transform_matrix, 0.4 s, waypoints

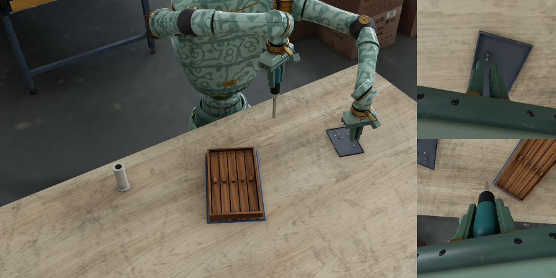R 531 58 357, 0 1 -100, 53 -85 -1, 31. L 560 368 43, 0 -1 -100, -3 -100 1, 10. Base. Camera 1769 -415 1374, -71 14 -69, 24 97 -5
right matrix: 0.849 0.529 0.000 0.531 0.529 -0.849 0.007 0.058 0.003 -0.006 -1.000 0.357; gripper: 0.031
left matrix: 0.999 -0.034 -0.003 0.560 -0.034 -0.999 -0.012 0.368 -0.002 0.012 -1.000 0.043; gripper: 0.010
base: 0.000 0.000 0.000

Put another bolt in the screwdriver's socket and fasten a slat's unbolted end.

right matrix: 0.849 0.529 0.000 0.530 0.529 -0.849 0.007 0.058 0.003 -0.006 -1.000 0.358; gripper: 0.000
left matrix: 0.999 -0.034 -0.003 0.559 -0.034 -0.999 -0.012 0.368 -0.003 0.012 -1.000 0.014
